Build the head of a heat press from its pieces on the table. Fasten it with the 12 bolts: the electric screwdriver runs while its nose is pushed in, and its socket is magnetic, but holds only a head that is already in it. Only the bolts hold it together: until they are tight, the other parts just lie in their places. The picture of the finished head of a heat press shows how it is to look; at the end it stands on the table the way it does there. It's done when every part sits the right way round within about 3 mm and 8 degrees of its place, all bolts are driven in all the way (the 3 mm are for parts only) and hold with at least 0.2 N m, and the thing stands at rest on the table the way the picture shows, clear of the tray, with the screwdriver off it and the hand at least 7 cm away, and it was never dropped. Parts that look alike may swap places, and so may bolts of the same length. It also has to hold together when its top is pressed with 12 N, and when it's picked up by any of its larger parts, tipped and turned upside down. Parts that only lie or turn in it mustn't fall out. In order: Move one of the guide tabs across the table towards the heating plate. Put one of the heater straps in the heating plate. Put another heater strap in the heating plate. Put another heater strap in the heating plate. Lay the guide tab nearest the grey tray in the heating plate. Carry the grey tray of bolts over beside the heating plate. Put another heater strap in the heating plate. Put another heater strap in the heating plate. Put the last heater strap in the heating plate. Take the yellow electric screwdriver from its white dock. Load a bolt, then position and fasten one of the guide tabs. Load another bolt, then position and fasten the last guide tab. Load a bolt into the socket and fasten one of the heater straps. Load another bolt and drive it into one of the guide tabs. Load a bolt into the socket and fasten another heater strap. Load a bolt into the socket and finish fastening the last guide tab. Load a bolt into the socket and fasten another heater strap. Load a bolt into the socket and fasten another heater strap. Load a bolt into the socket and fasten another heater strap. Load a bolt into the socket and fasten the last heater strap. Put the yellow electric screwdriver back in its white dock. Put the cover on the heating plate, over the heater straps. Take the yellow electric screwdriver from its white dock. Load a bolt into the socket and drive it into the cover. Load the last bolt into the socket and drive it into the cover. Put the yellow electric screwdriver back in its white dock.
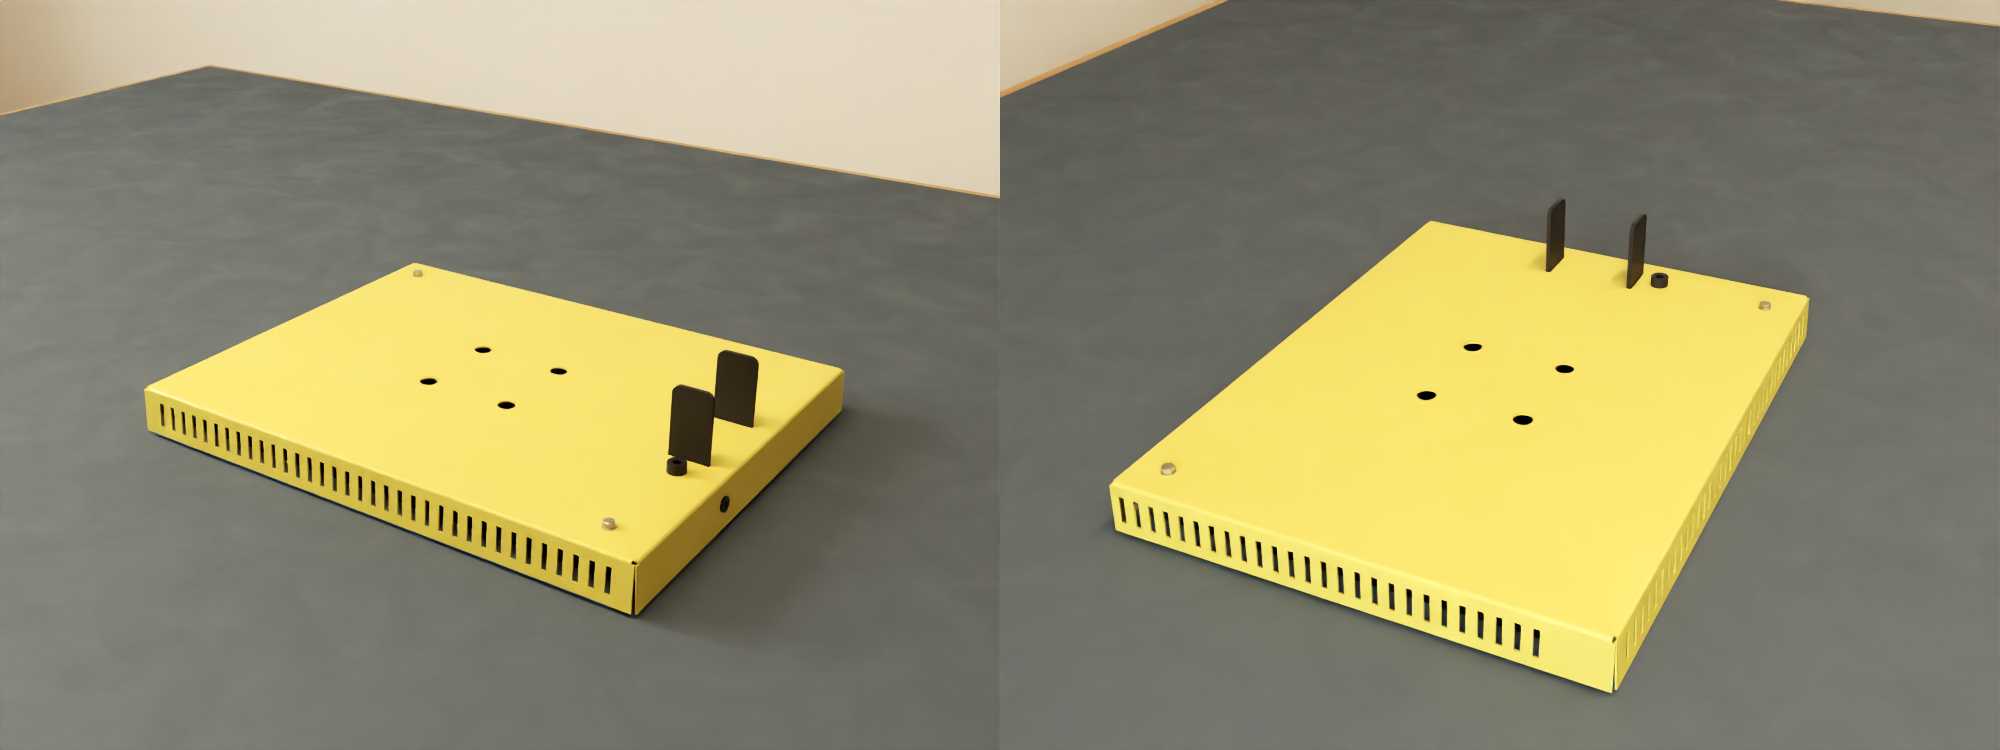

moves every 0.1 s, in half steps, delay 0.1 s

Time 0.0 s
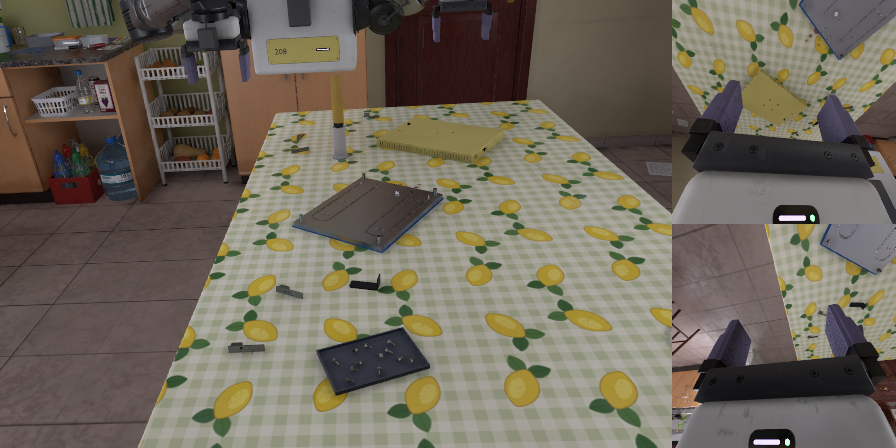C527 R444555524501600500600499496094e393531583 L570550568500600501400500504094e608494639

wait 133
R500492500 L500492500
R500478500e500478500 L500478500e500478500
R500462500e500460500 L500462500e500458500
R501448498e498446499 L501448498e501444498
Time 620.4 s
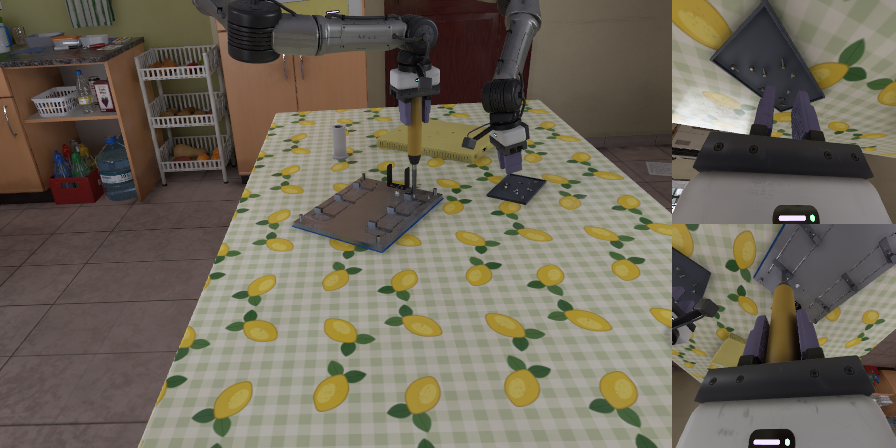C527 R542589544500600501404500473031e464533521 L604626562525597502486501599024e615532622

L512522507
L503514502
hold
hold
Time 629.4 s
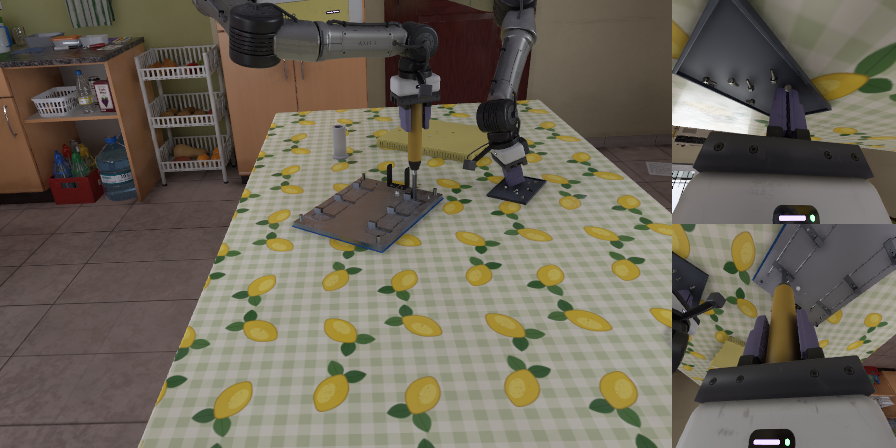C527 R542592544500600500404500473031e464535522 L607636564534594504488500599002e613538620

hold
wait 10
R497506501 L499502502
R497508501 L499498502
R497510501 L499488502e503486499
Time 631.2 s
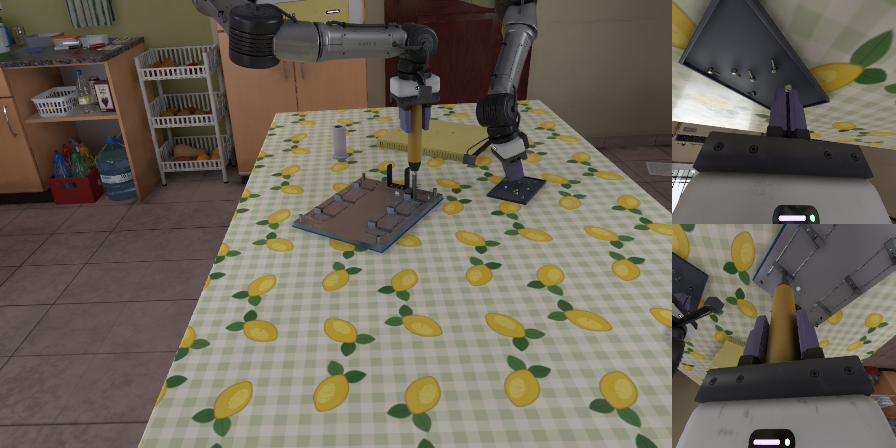C527 R542592544500600501404500473031e464535522 L607632564533594503488501599002e614535621

R497510501 L437480511483492543500
L420476517479490558500
L405472522476488567500
L399468523477486573500e519508572
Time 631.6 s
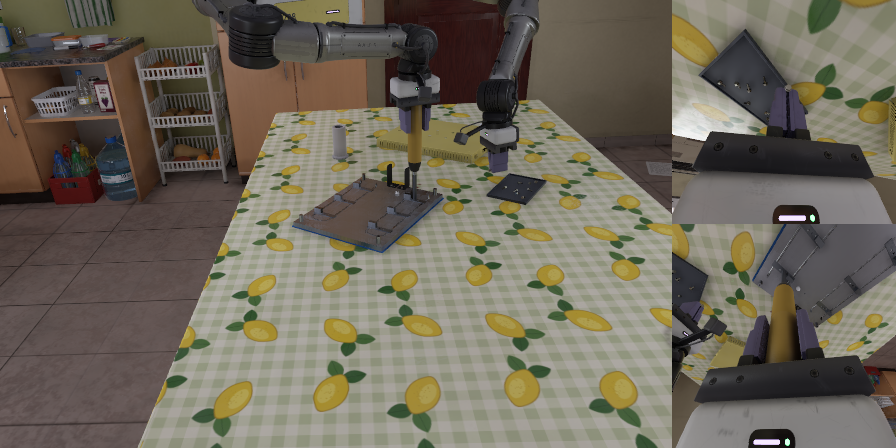C527 R542593544500600501404500473031e464535522 L594628566504600493482507598002e619534631

L397466524481486575500
R499508502 L398464522482488576500
L399462523484490577500
R496510502 L413464520487492567500
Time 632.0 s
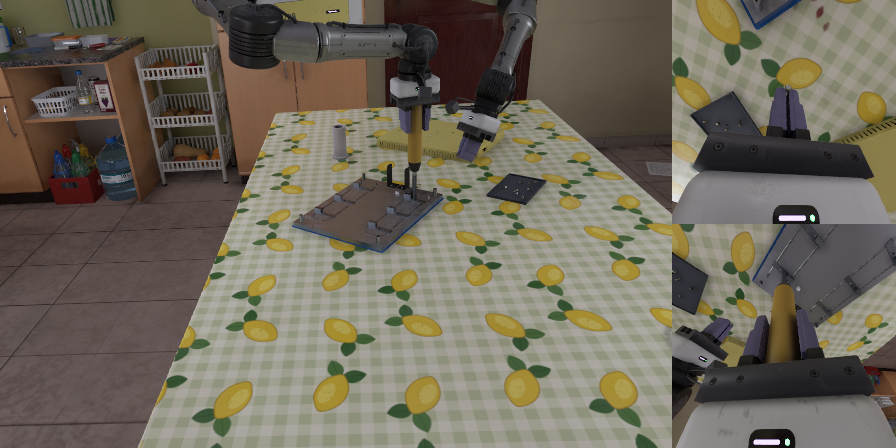C527 R542593544500600501404500473031e464535522 L576622570462590479470509595002e622538645

L430470516490494555500
L449478511491496541500
L467486508495498527500
L482492506498498515500
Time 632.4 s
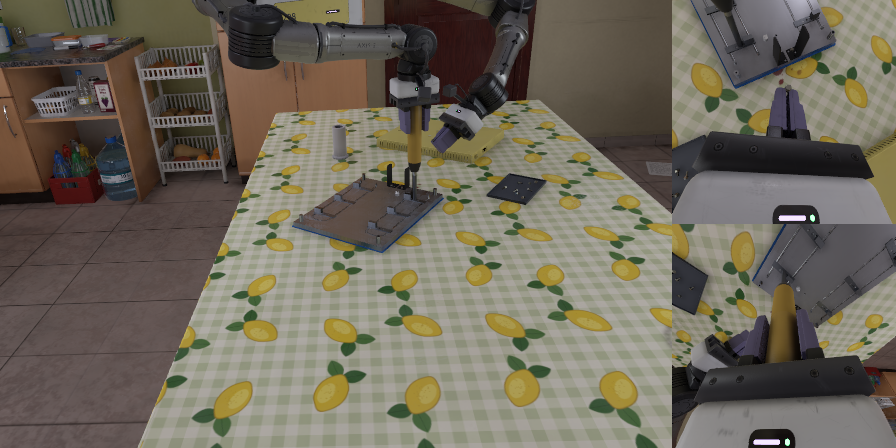C527 R542593544500600500404500473031e464535522 L558614574427561469462501592002e620547655

hold
hold
hold
hold
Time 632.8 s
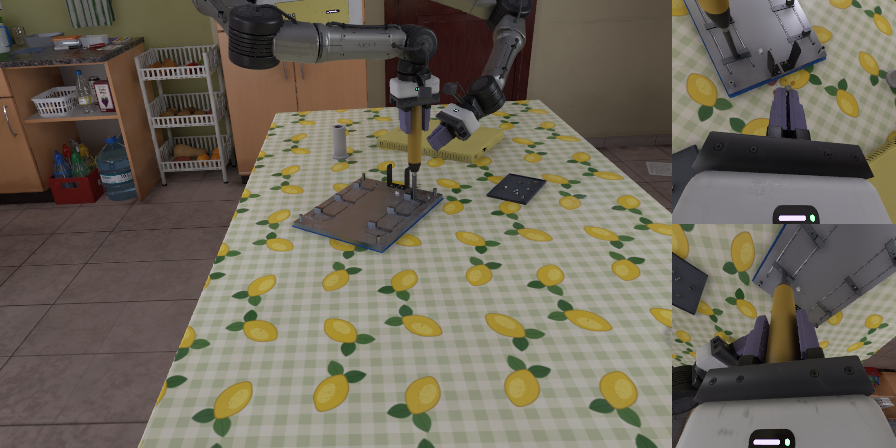C527 R542593544500600500404500473031e464535522 L556613575423556468461500592002e619549657

hold
hold
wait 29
R499502502
R499494502
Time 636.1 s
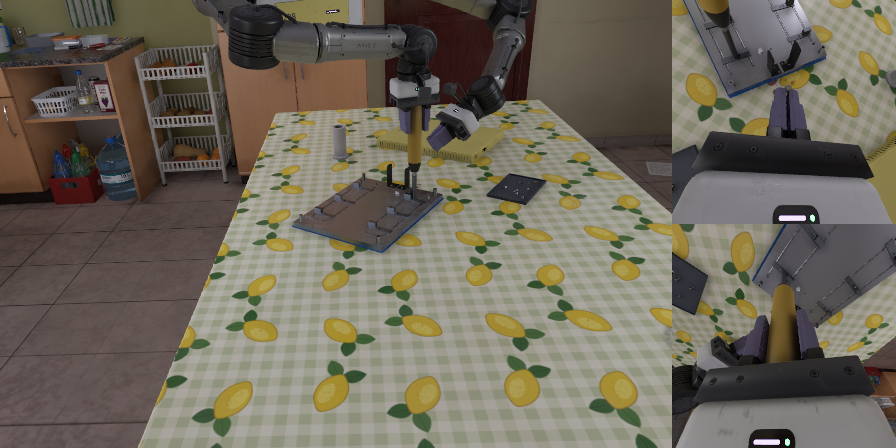C527 R542593544500600500404500473031e464535522 L556613575423556468461500592002e619549656

R499480502
R497470501
R499460502
R502466504
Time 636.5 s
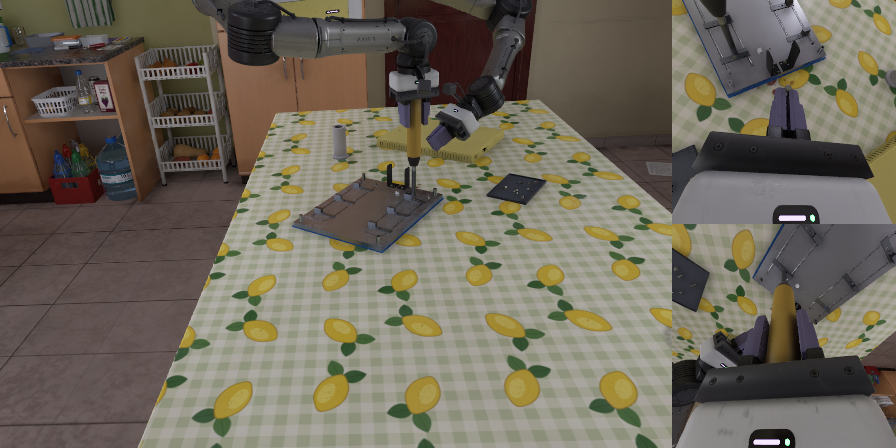C527 R541588544500600501404500473031e464533521 L556613575423556468461499592002e619549657

R508470514
R512468526
R517458538
R521448550
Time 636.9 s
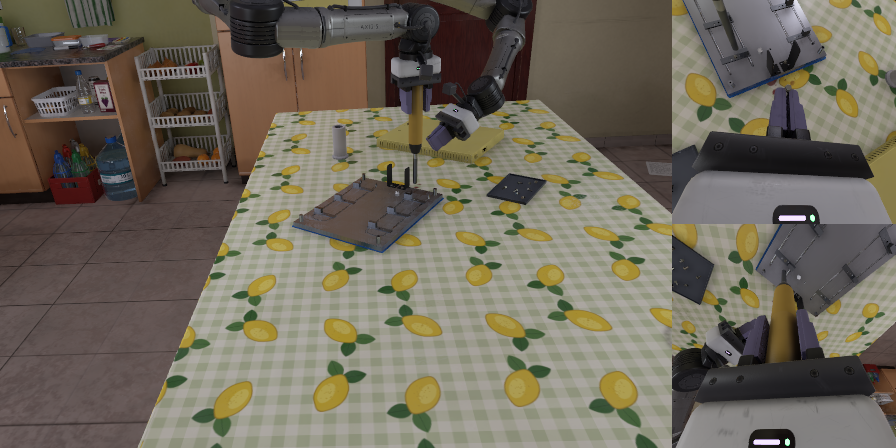C527 R543582548500600500404500473031e465530522 L556613575423556468461500592002e619549656

R527436560
R529432569e549460520
R530430570 Le501496494
R529436564
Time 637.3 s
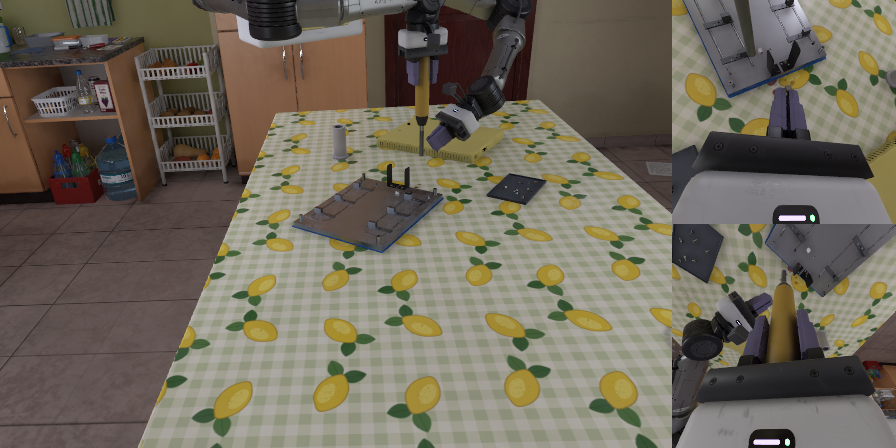C527 R548569561500600500404500473031e474524525 L556614575423556468461499592002e620549657

R526450553
R521472543
R514490532
R509502520
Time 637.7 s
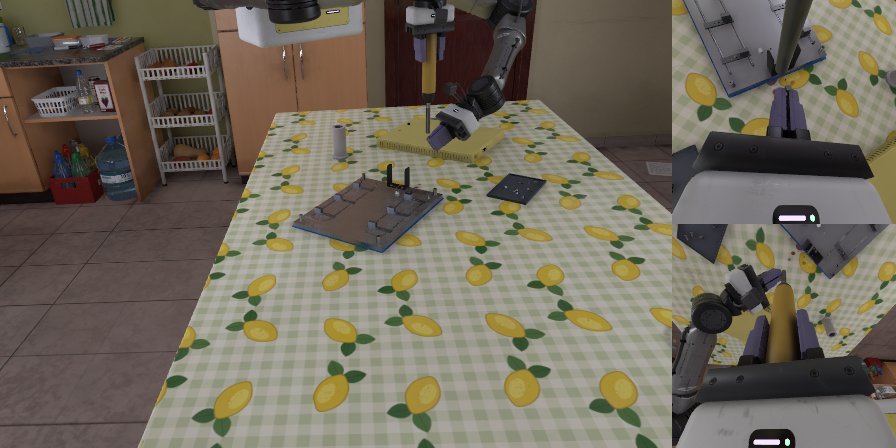C527 R553561571500600500404500473031e482518530 L556613575423556468461499592002e620548656

R504510509
R501508503
R498504499
hold
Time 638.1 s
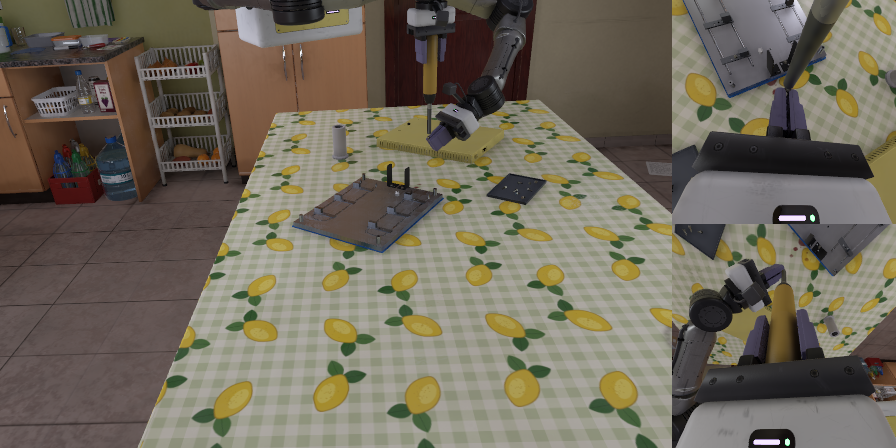C527 R554562573500600500404500473031e484519531 L556613575423556468461500592002e620548656

R500500500
hold
hold
hold
hold
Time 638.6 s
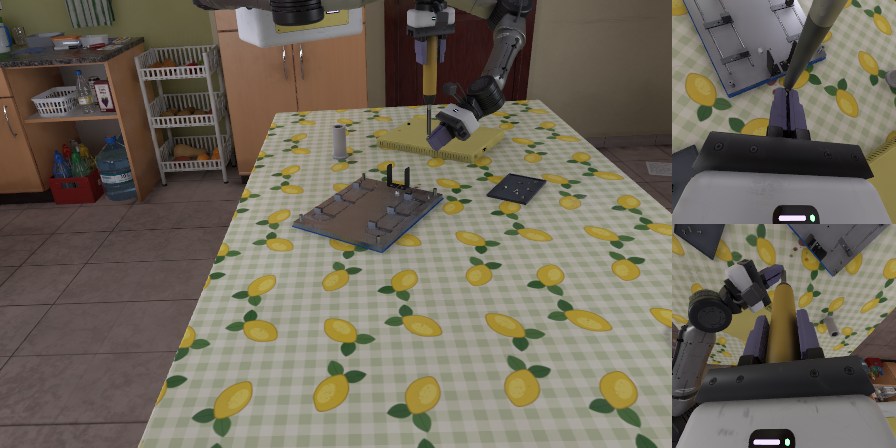C527 R554563573500600501404500473031e484519531 L556613575423556468461500592002e620548656

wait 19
R500502500
R501506503
R501506503
R499504502
R500504500
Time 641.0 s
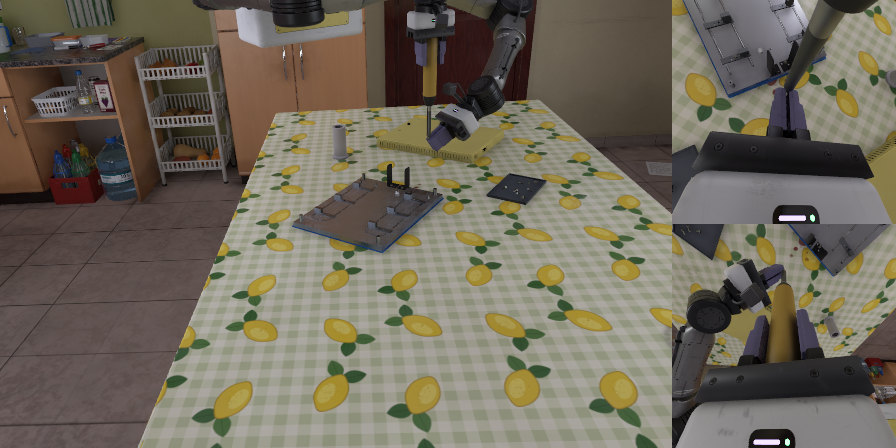C527 R554564574500600501404500473031e484520531 L556613575423556468461500592002e620548656

hold
hold
R500500500
hold
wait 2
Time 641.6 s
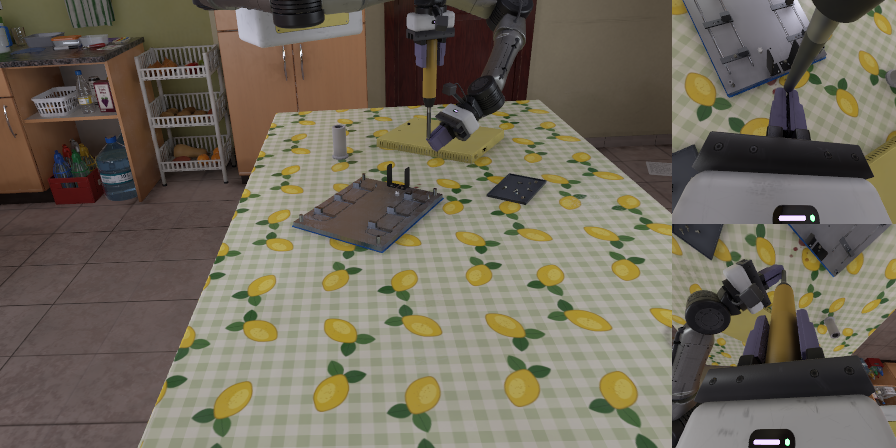C527 R554564574500600500404500473031e484520532 L556614575424556468461500592002e620548656

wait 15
R501500498500502500500
R501500498500510500500
R500500500500520500500
R500498500500526500500
R500498500500528500500
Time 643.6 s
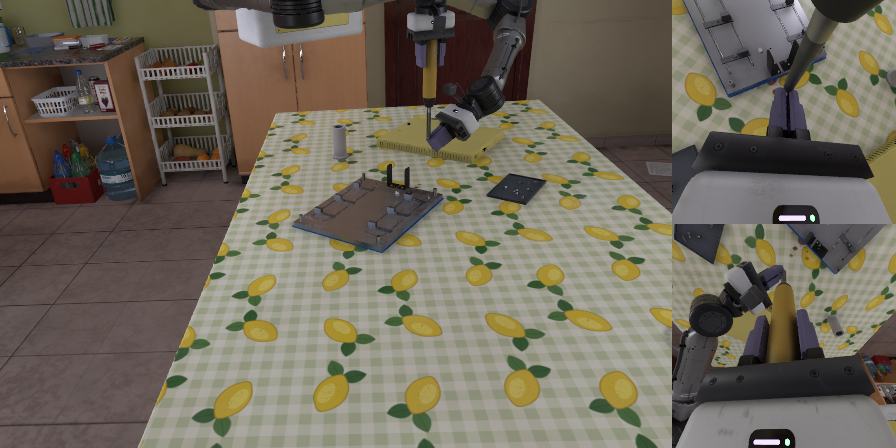C527 R554565574500600501403500478031e484520532 L556614575424556468461500592002e620548656

R502500501500528500500
R502500501500526500500
R502500501500526500500
R500500500500526500500
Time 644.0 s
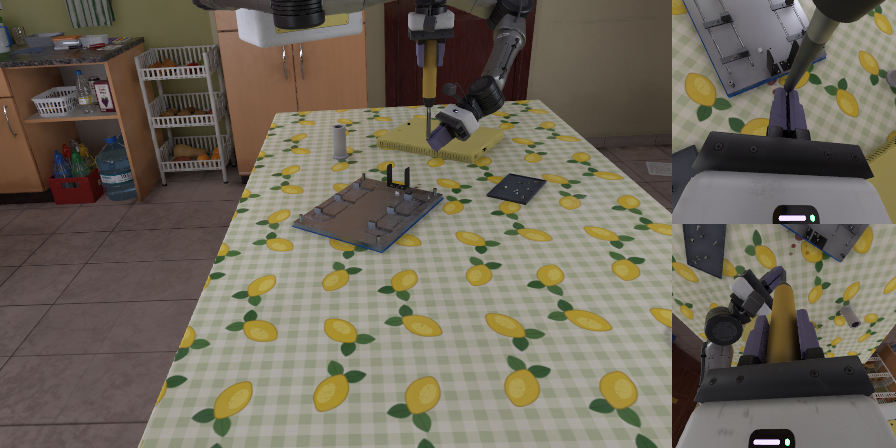C527 R554564574500600500400500497031e484521532 L556614575424556468461500592002e620548656

R500500500500528500500
R500500500500528500500
R500500500500526500500
R502500501500526500500
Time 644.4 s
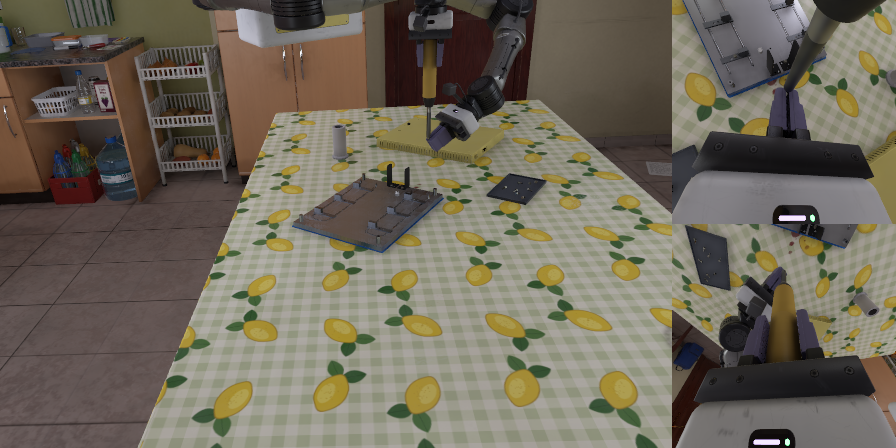C527 R554564574500600500402500519031e485521532 L556614575424556468461500592002e620548656

R502500501500526500500
R502500501500526500500
R500500500501528498500
R500498500501528498500
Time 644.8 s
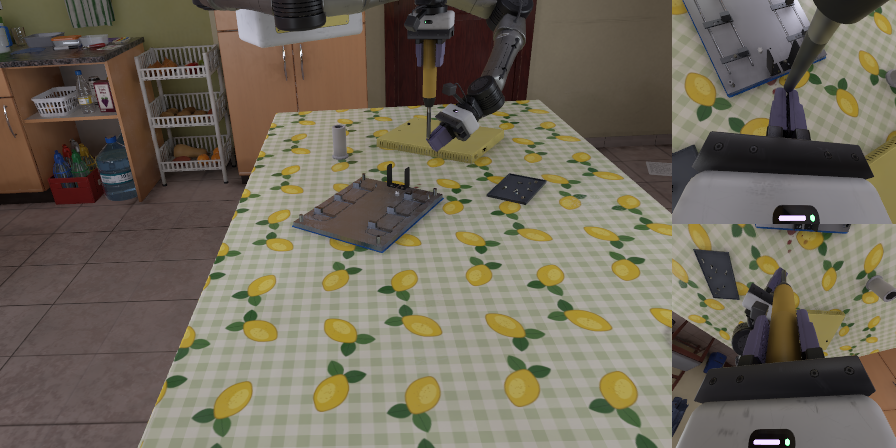C527 R554564574500600500406500535031e485521532 L556614575424556468461499592002e620548656

R501498498501526498500
R501500498502526501500e500496500
R500500500500526500500
R500500500500524500500 L501498498
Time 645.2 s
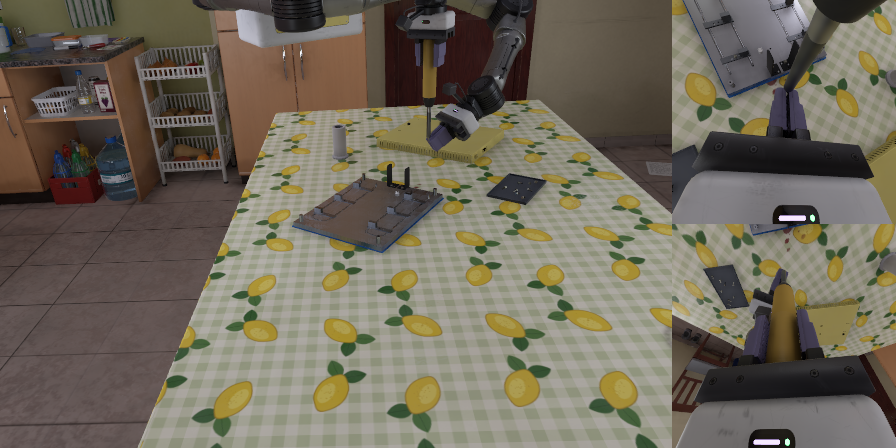C527 R554564574500600501417499555031e485521532 L556614575424556468461499592002e620548656

R500500500500516500500
hold
hold
hold
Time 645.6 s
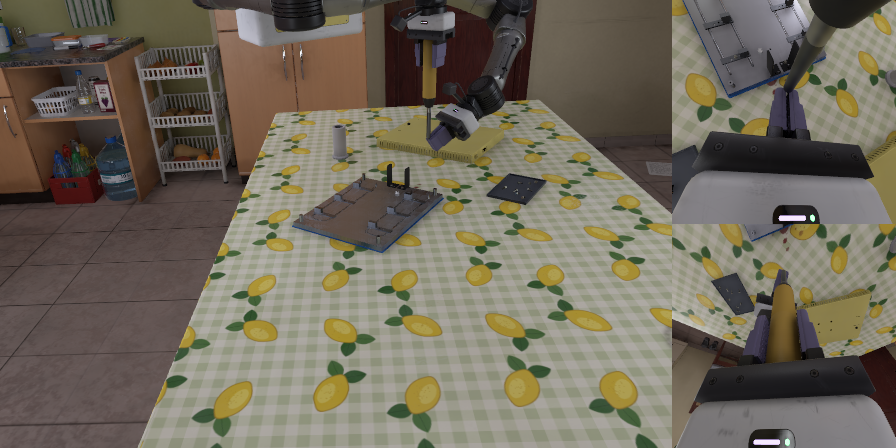C527 R554565575500600500424500565031e485521532 L556613575423556468461500592002e620548656

hold
R500498500502500501500
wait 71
L500502500500500500515
L500500500500500500509
hold
L501500498
hold
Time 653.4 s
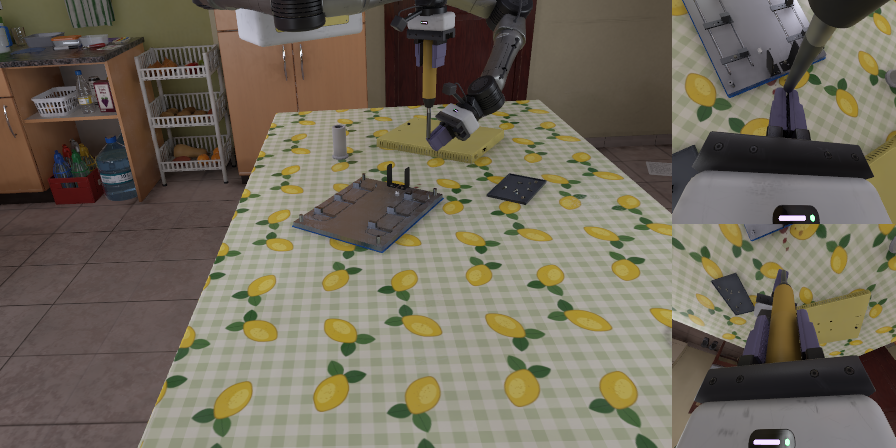C527 R554565574500600501424500565031e485521532 L556613575423556468461500592002e620548656

hold
hold
R500494500
R501490498 L502500501
R501482498 L510498503
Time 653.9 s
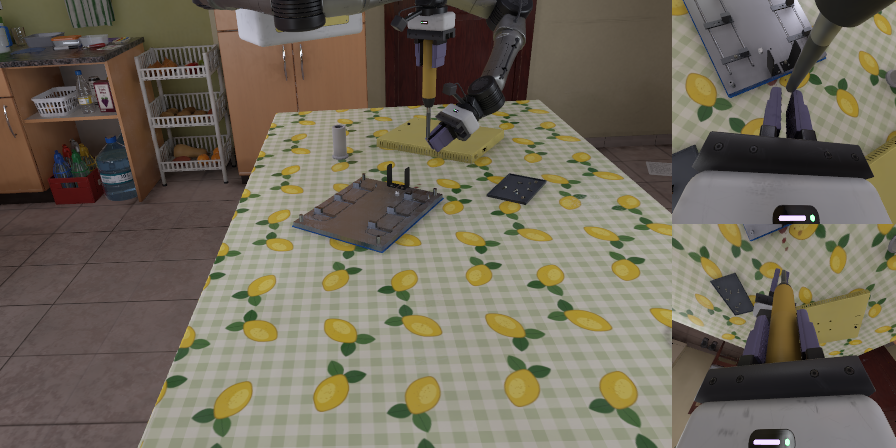C527 R553564575500600501424499565031e485521532 L556614575423556468461500592011e620548656

R500476500 L517496506
R497480498 L522496506504498500500
R490492494 L522496506511494502513
R479510485 L520502498521484504500
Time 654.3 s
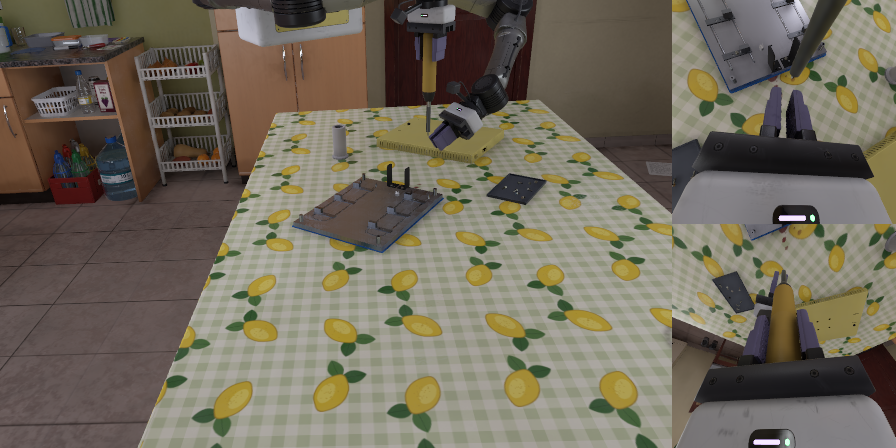C527 R553561574500600501424499565031e484519532 L559613576424556468461499592011e620547658

R469526479 L520506491534476506500
R456542473 L523510486548464510500
R450550470 L526512483560454513500
R455556470 L530514481567446513500e506472464
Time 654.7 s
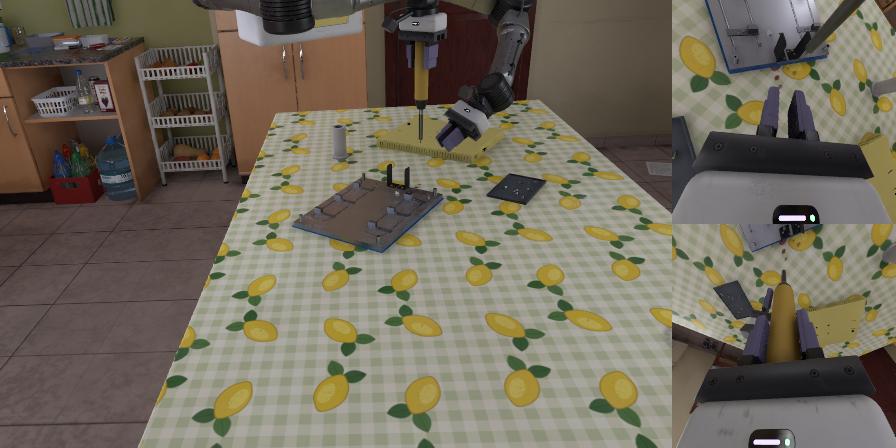C527 R547566570500600501424499565031e478523528 L564614575426560469447476581020e621545656

R464558474500500500500 L532514477569440514500
R476558481 L535514477569436514500
R486558489 L536516480569434514500e503466457
R492552498e493522500 L536514480567432513500
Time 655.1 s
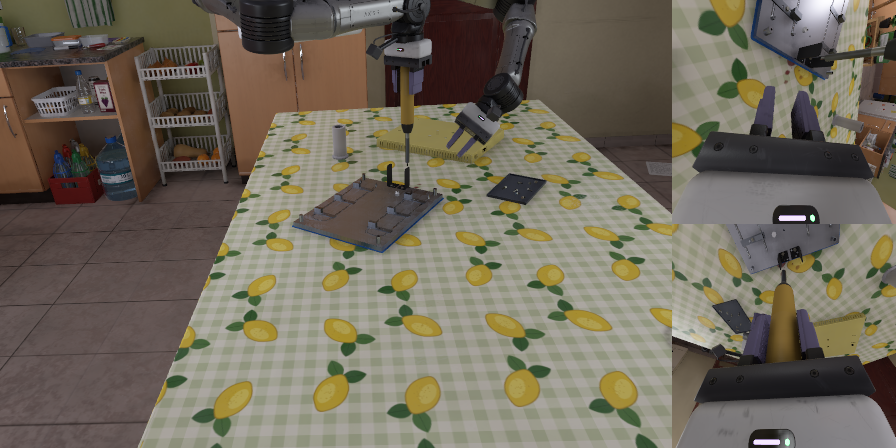C527 R539578565500600501424500565031e469530524 L570617571433568471426441532024e622539649

R498542499 L537512481565430512500
R500526500 L536512480563428512500e497478466
R500516500 L536514480561428511500e496488472
R500506500 L533514480559426510500
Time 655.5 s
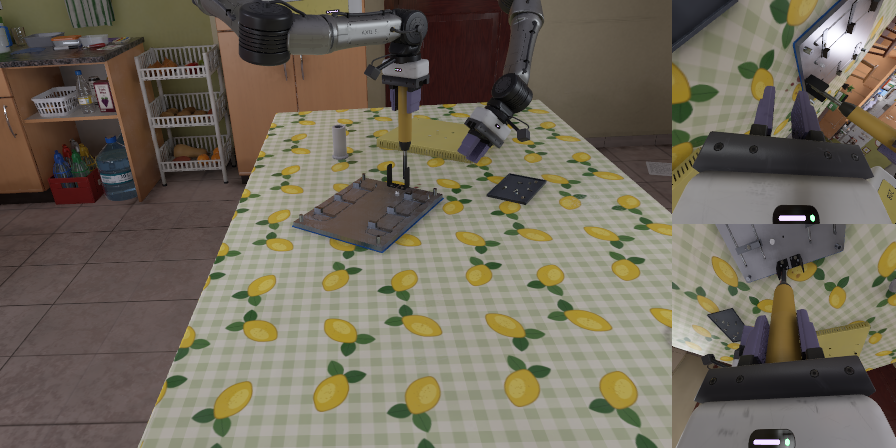C527 R538588565500600501424499565031e468535524 L578620567440576473433435464024e622533640

L534512479558422509500e493488470
L535514477553420509500e493496477
L536516480551420508500e494502480
L533516480549420508500
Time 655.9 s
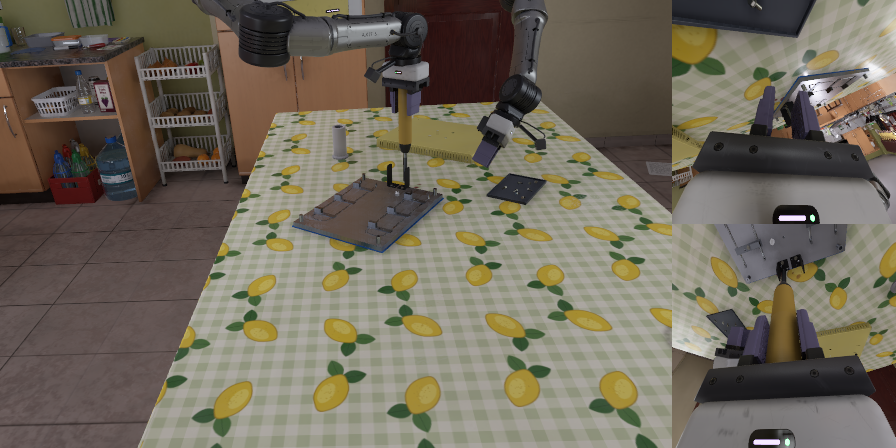C527 R538589564500600501424500565031e468535524 L585622562449582475472457414024e620531634

L533514480545420506500e492498474
L530514481539428505500
L524516487532440505500e492510486
L517522491521456504500
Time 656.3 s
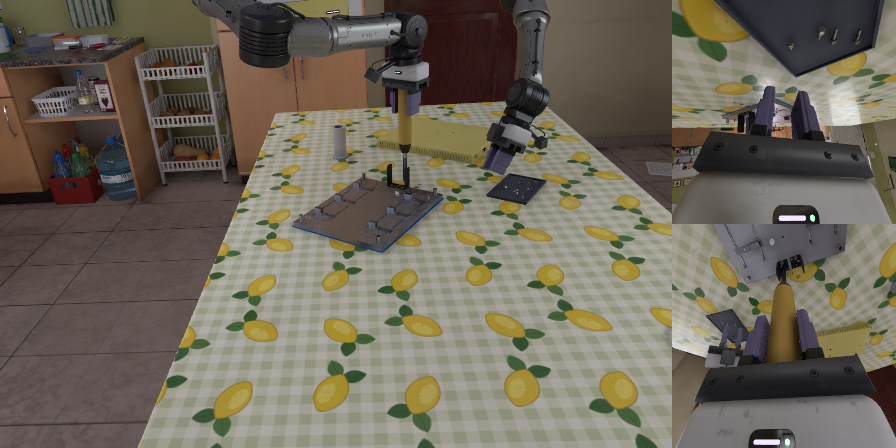C527 R538589565500600501424500565031e468535524 L591626558459588477527488404024e619531629

L514528497513470501500
L507522497507484500500
L502512497
L501506498
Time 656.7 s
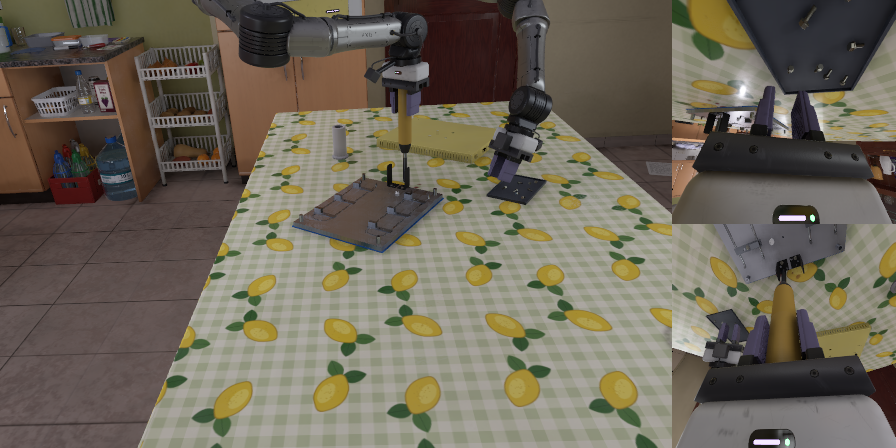C527 R538589565500600501424499565031e468535524 L594630557462590478548499412024e617533626

hold
hold
hold
hold
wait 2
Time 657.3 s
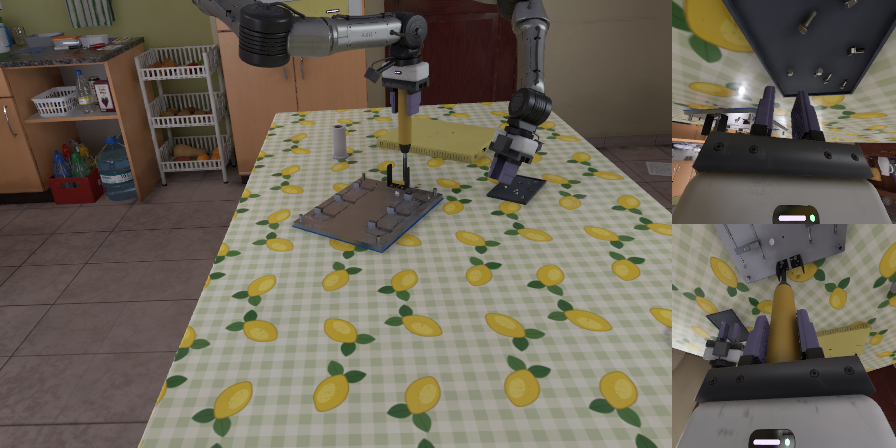C527 R538589565500600501424500565031e468535524 L594631557462590478549499413024e617534626

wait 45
R500500500 L500502500500500500485
R500502500 L501504498
R500504500 L501508498
L500508500
R500502500 L499510502
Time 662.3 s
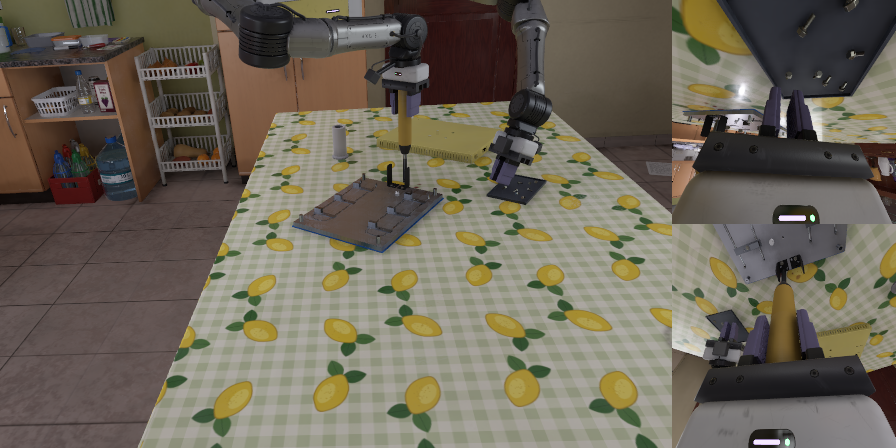C527 R538590565500600501424499565031e468535524 L594632556462590478549499413008e616535626

R499504502 L502510501
R497506501 L502510501
R497506501 L500508500
R498504499 L498508499
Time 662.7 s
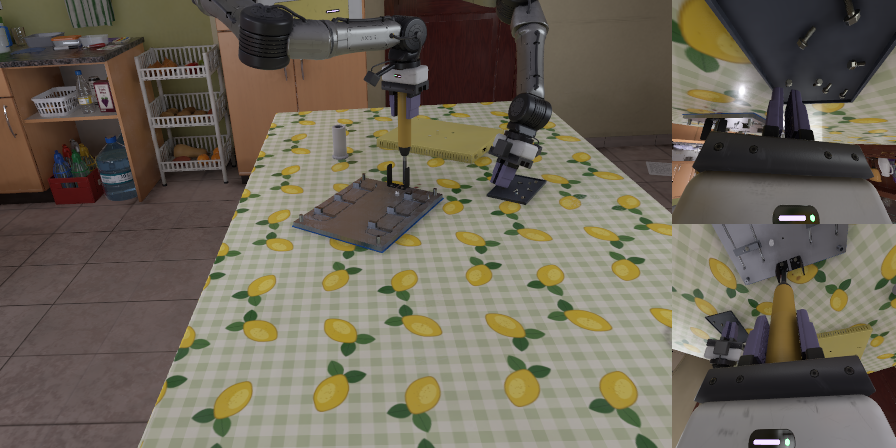C527 R538591565500600501424500565031e468536524 L594634557462590478549499413007e616536626

L499506497
R500502500 L501506498
R501502503 L500506500
R498502503 L500506500
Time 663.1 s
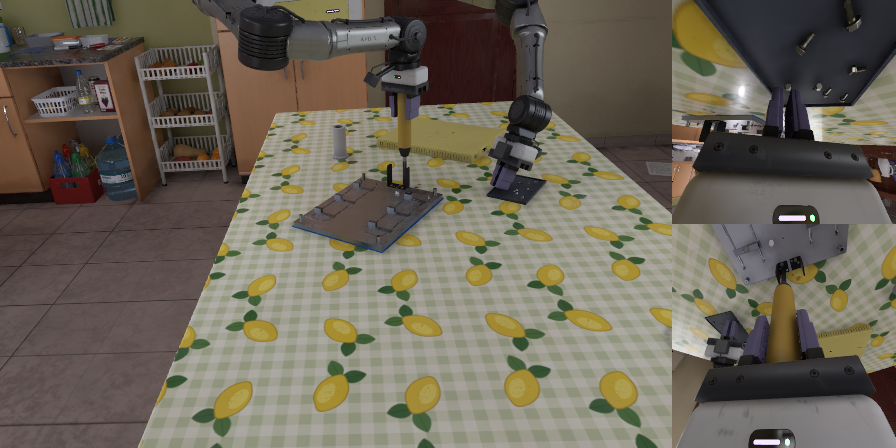C527 R538591565500600501424500565031e468536524 L594636556462590478549499413007e616537625

R495502504
R493502500 L499504502500500500493
R496504495
R500504496
